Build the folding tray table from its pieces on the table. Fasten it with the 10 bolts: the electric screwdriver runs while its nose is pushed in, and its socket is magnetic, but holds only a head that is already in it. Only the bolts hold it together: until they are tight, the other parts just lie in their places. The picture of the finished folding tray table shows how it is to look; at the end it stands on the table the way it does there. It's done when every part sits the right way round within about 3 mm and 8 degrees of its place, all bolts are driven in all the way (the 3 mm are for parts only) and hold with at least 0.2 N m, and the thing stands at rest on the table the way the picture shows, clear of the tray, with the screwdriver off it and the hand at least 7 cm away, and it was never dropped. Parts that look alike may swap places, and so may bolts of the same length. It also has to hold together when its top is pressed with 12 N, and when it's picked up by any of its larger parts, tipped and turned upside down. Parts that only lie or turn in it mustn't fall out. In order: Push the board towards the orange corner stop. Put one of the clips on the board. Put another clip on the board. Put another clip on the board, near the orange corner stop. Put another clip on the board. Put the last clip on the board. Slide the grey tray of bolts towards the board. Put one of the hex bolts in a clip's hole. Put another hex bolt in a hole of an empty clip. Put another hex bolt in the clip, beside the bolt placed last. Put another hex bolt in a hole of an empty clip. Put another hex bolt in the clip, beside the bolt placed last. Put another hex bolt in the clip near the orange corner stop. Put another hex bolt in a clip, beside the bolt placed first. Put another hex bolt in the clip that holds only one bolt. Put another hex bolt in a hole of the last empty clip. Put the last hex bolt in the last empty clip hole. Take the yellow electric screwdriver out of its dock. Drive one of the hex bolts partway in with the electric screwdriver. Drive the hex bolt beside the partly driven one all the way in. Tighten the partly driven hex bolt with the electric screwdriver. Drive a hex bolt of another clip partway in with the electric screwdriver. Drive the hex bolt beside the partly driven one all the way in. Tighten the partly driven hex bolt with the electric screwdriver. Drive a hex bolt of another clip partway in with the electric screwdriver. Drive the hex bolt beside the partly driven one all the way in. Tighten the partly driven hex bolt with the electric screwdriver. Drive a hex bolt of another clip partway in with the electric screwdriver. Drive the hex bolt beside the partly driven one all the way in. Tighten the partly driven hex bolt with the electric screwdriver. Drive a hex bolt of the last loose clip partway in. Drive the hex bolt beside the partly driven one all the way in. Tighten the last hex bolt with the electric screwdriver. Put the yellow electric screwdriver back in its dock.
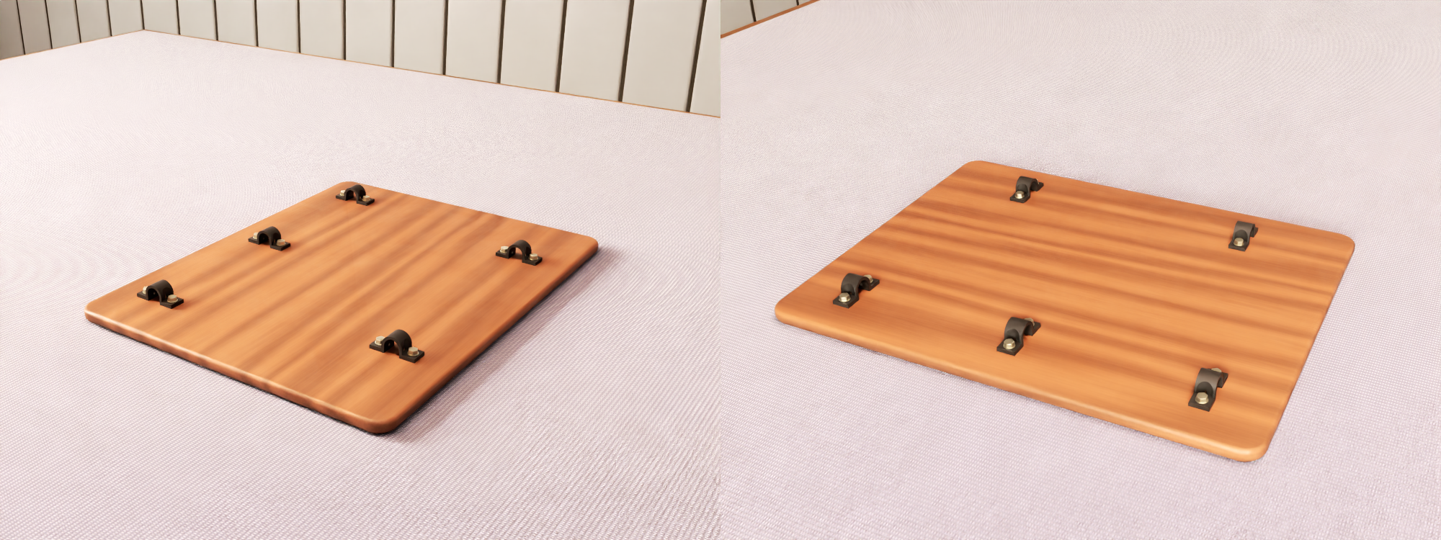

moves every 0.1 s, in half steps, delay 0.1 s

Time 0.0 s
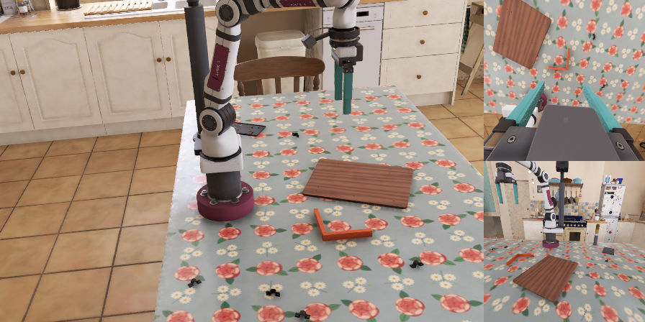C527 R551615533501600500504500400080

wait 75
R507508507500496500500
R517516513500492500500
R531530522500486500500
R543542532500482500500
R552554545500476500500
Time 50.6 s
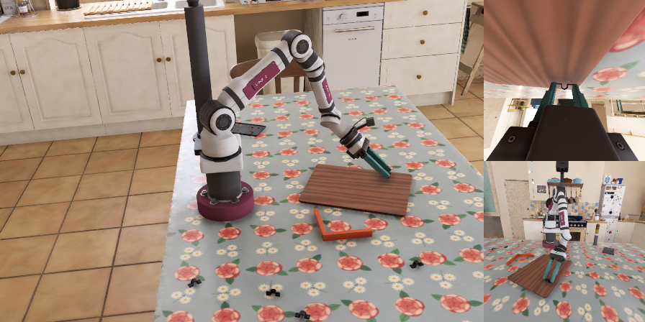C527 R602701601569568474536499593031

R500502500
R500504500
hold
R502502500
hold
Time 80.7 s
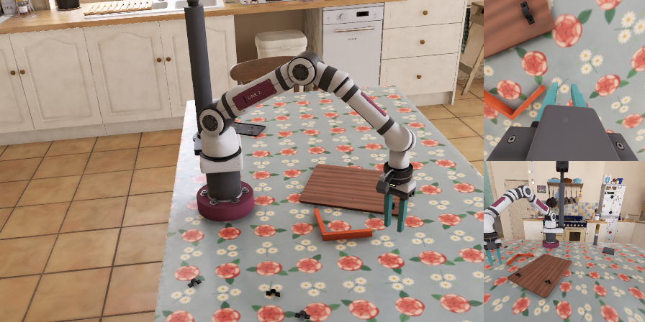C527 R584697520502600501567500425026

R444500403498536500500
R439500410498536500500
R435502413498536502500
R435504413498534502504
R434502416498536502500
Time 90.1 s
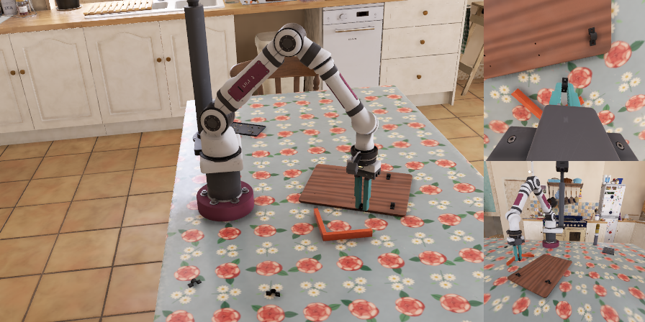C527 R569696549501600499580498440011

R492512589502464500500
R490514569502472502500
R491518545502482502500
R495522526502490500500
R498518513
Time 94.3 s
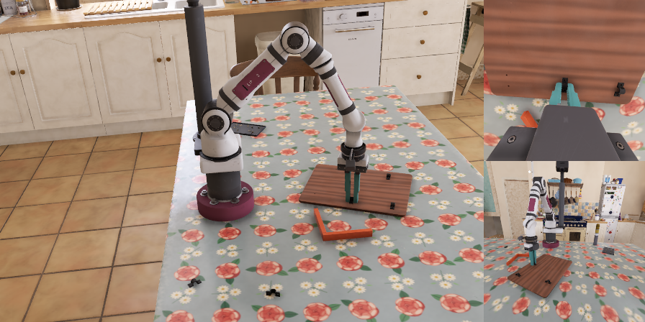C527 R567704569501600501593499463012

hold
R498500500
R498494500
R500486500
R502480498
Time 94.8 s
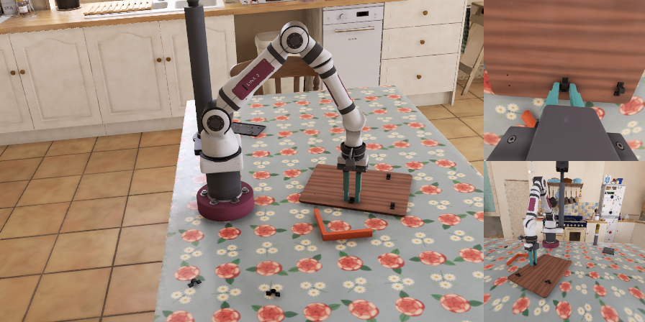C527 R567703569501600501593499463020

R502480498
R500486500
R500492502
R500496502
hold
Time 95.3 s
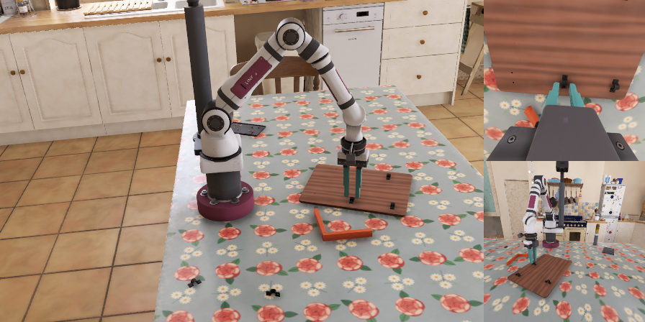C527 R567700568501600500593499463020

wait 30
R499496496500502500500
R500492490498508500505
R500490469496518499500
R499488447493532497500
R495486424489546494500
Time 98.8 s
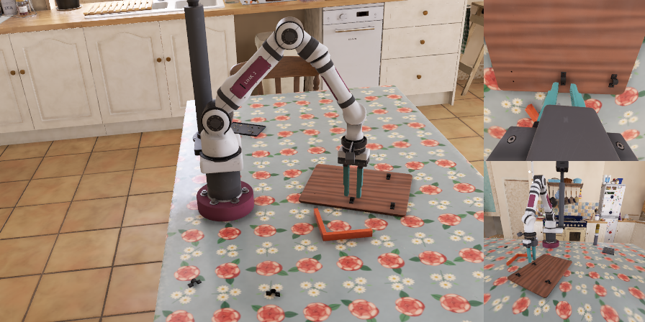C527 R567698566502600499590498457025

R491484406486560493503
R485486397483568489500
R478488392483572489503
R474488395485572487500
R471488398485572487504
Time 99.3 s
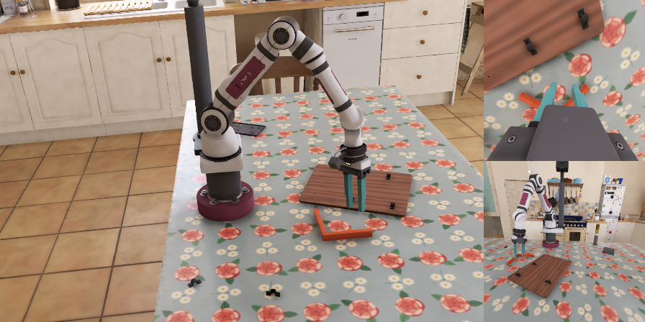C527 R564695542506599487556486418031

R465488399485572487500
R459490398485572487503
R454490403487572484500
R449488410486572482503
R444488417486570482500
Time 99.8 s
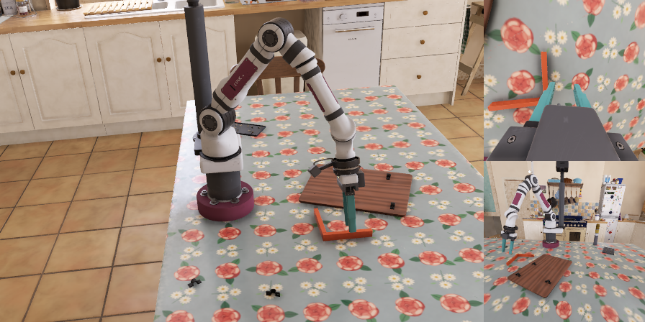C527 R555692516506596474493474404038

R439490423488568482503
R434496426490568482500
R429500431490568482503
R426504438490568482500
R427506443490566482500
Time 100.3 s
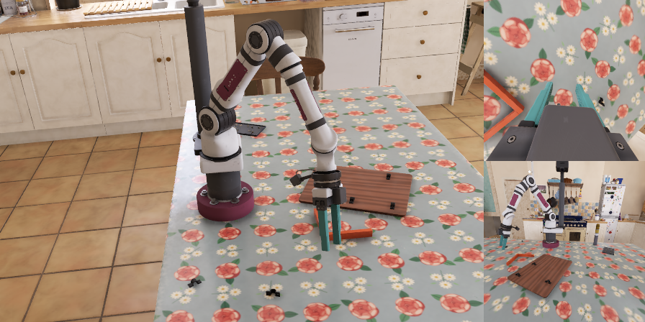C527 R537691494502593463430475433047

R424508450492566481500
R421510455494566481500
R420512459494564481500
R419516465494564481505
R425518474494560481500
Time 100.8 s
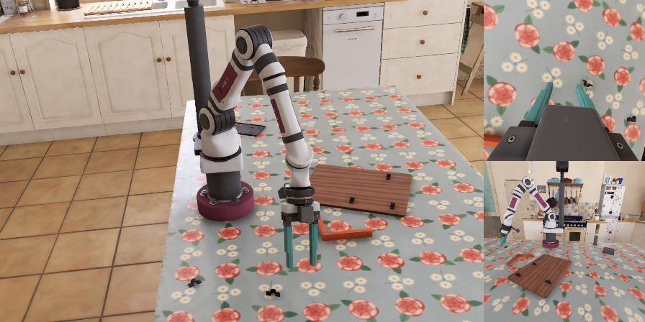C527 R519693483496591460403487479047

R433518483496552482500
R451520488498540488500
R468520492498528492500
R485516495499516496500
R494512499
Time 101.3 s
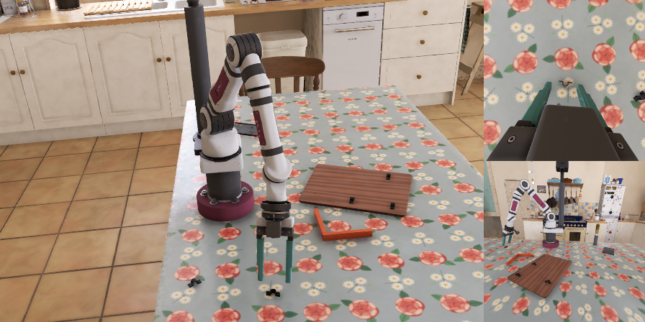C527 R504698478492591460402501521052

hold
R500502502500500500503
hold
hold
R500500500500500500495
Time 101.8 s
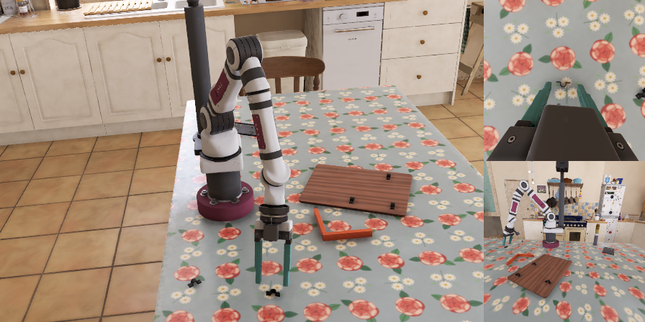C527 R503700478492592461403501524055

hold
hold
hold
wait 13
R502500500500498500503
R501502496
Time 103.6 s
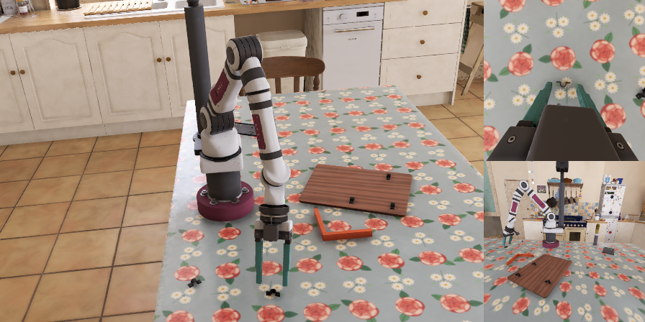C527 R504700478492592461403501524050

R503504493500496500497
R501510494500496500500
R501516496500496500500
R502520498
R502518500
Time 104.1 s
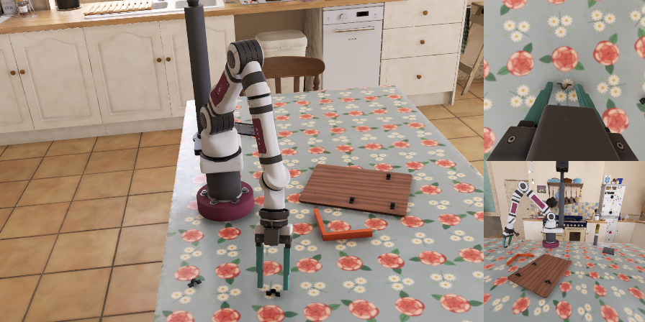C527 R504703477493592461402501520048

R502514500
R502508500
hold
hold
hold
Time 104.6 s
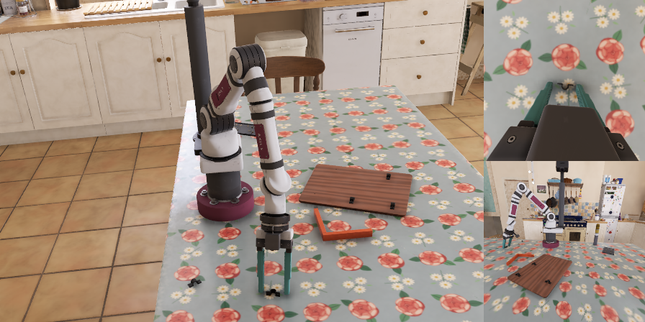C527 R504705477493592461402501520048

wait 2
R500500500500498500460
R500500500500498502460
R500500500500500500460
R500500500500500500465
R500500500
hold
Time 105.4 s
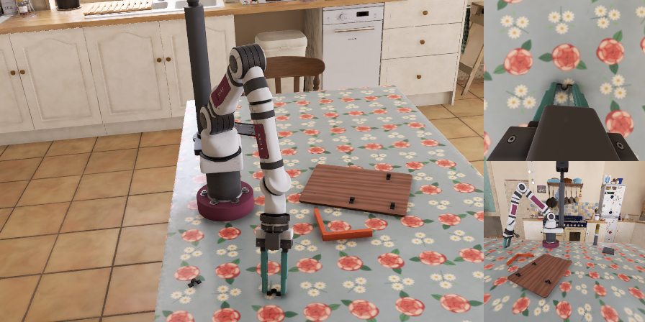C527 R504705477493592461402501520031

hold
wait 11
R500494500
R500486500
R500476500
R500470500
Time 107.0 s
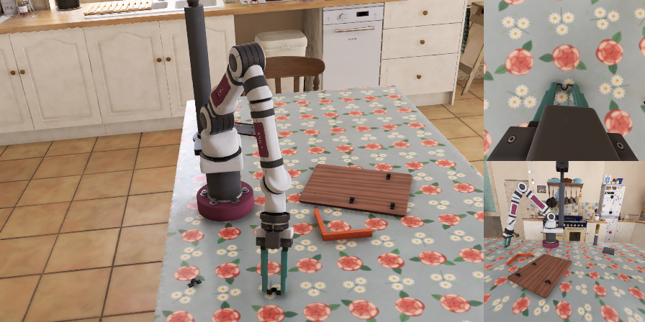C527 R504704477493592461402501520031

R507466503
R514468507504496501500
R522476516506492501500
R529486521510490498500
R534494526512488498500
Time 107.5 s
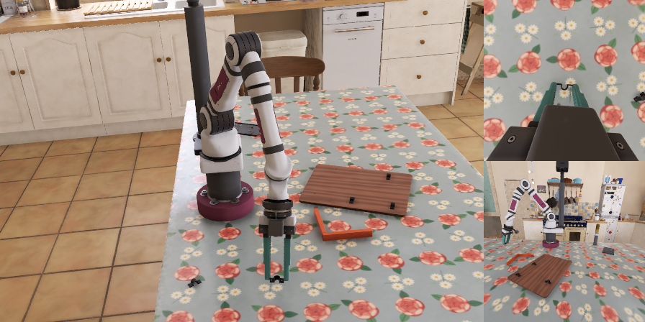C527 R507696478494592462401500517031

R539496529514486497500
R541496532514484499500
R544496538516482499500
R548496547518480500500
R554494556522476500500
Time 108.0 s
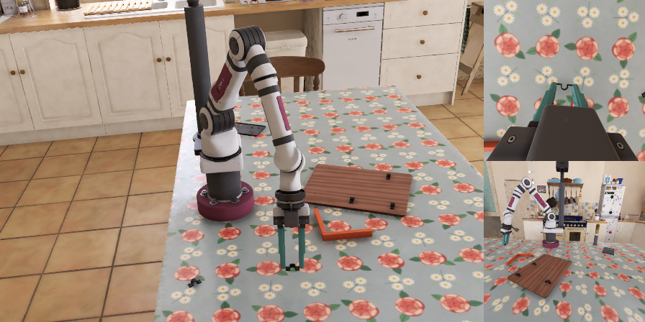C527 R517694486498596472400500504031

R561494567527472501500
R564494575529470500500
R566496583531468504500
R563496589534464505500
R555498597534464507500
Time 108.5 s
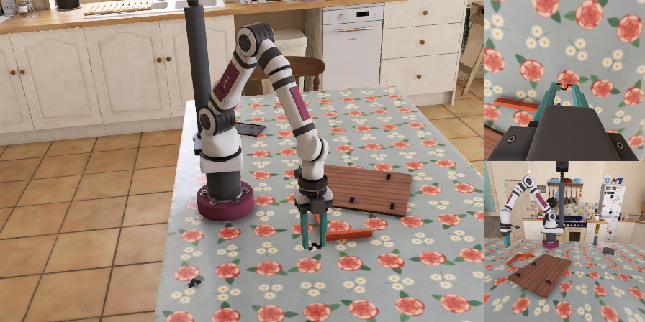C527 R532692504500600493402498479031

R547500603535464509500
R542502606533464512500
R538502608533464514500
R528502609532462516500
R518502609531462520500
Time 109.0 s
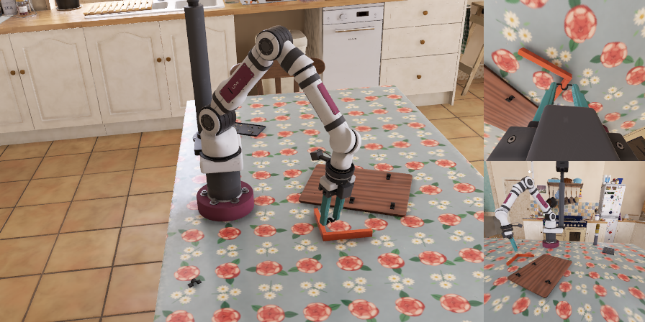C527 R545692530487597519414499448031

R508504609529462523500
R500506608528462525500
R491508606526460527500
R482508602524460530500
R474510593520464529500
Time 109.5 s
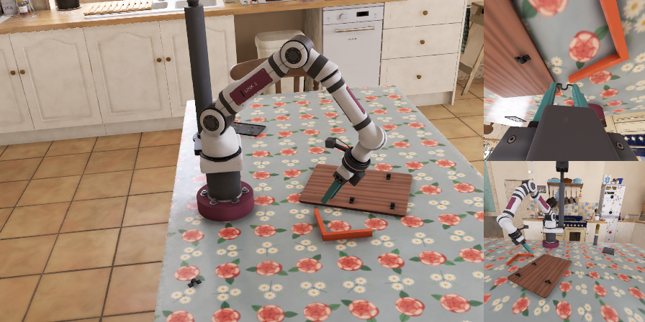C527 R546694562455583532442499419031

R472512583518468527500
R476516562513474522500
R480520543508482517500
R488522521504490509500
R495522507
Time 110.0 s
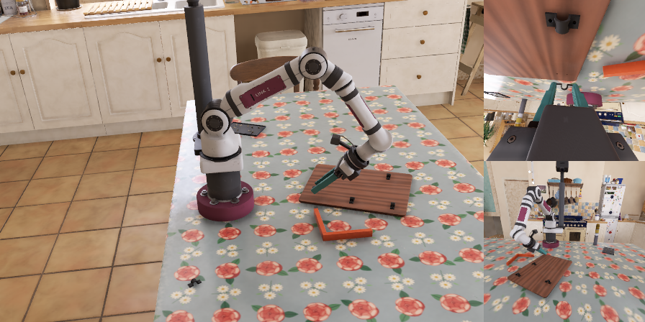C527 R541697578433569527462500408031

R500518500
R502510498500500500500
hold
R500502500
hold
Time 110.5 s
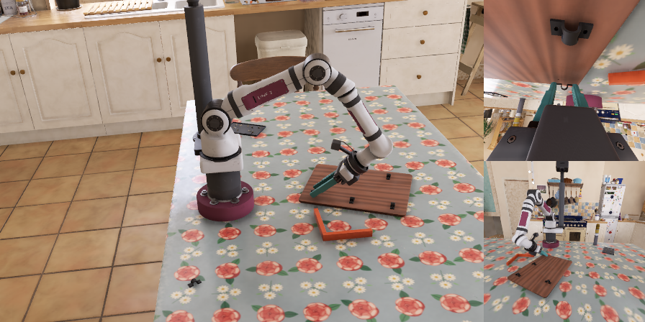C527 R540701579432568527463500407031

R500500500
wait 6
R500502500
hold
R500502500
R498502500
hold
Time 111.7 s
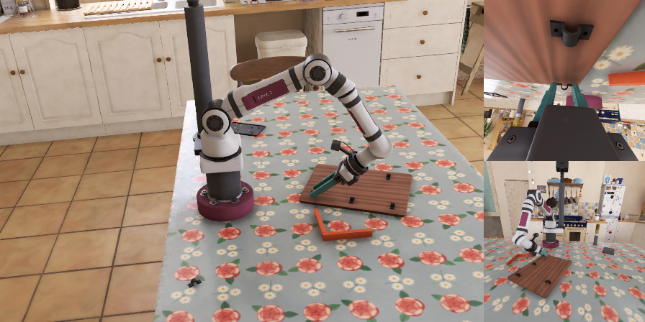C527 R540701579432568527464500407031

R500502502
R500502502
hold
R498502500
hold
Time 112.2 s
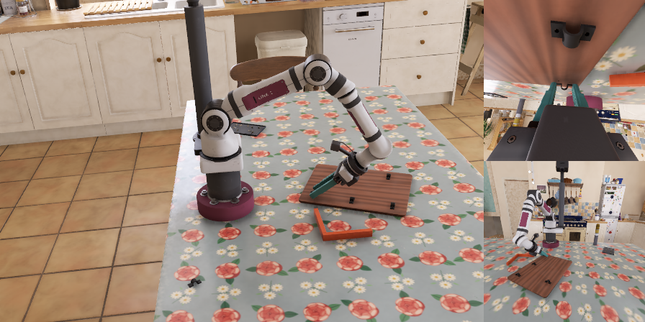C527 R540702579432568527464500407031

R500504500
hold
R500502500
R498502500
hold
R500502502
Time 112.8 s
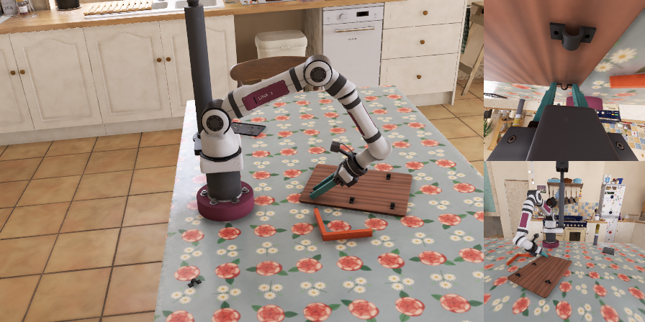C527 R540703579432568527464500407031

hold
hold
R500502500
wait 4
R500502500500500500514
R500502500500500500508
hold
hold
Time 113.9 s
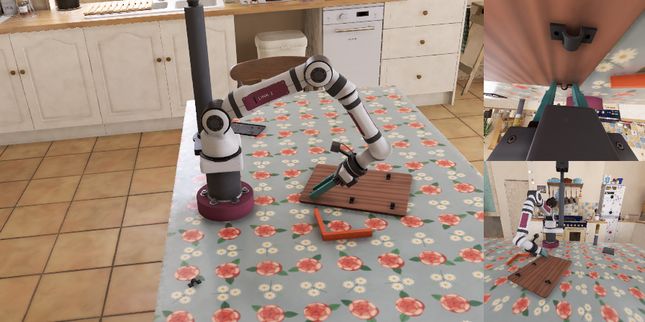C527 R540703580431567527463500407031

hold
hold
hold
R500494500
R500488500
R500482500
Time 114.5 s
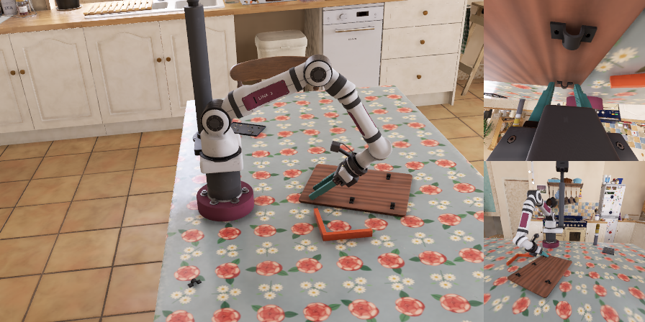C527 R540702580432568527463500407039

R500480500
R498482500
R498488500
hold
hold
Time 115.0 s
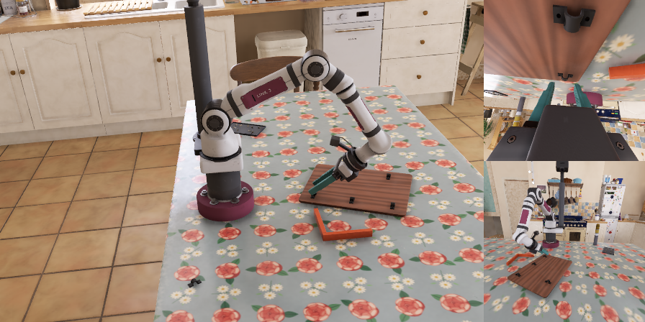C527 R539698580432568527464500407039

hold
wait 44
R502498498500498498500
R502496491
R505494474499494494500
R508490449498490490500
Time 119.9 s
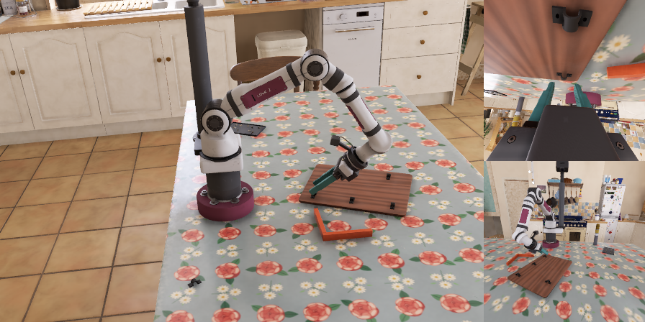C527 R540697578432569526465500406039

R509490423495484487500
R506492401494480483500
R497494386494478481500
R486494382494476479500
R474496385494474479503
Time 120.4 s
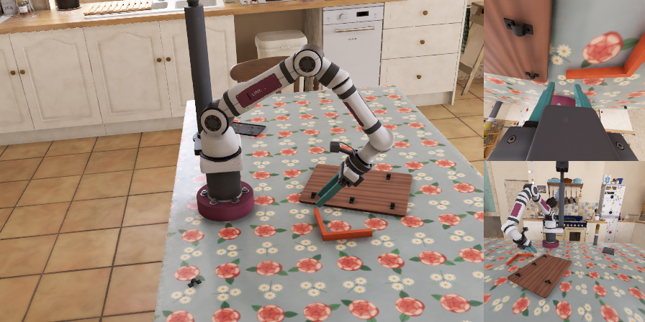C527 R541695555440579514479502402039

R465498391494476481500
R458498396494476481500
R451500402496476480500
R444500405498478480495
R438500407498478482500
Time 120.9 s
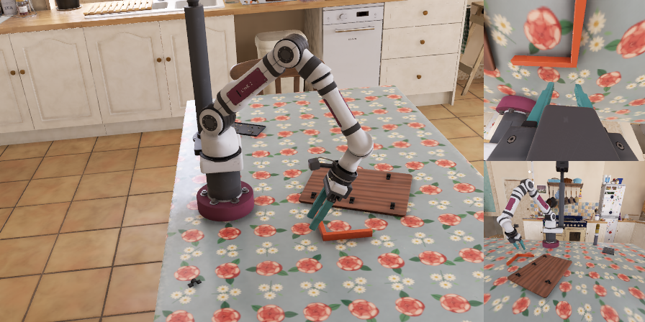C527 R531695528455589501500501400042

R433498412498478482500
R428498419498478482500
R422498426501480484500
R417500433501480484500
R415500442501480484500
